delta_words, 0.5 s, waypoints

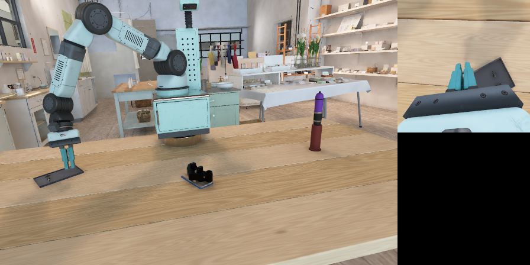R -478 336 778, 15 94 -32, -91 0 -42, 8. Camera 392, -2 29 96, 100 6 0

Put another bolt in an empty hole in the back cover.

R right 121 up 25 near 27 tipnear 15 ccw 31 tipright 14 close 3
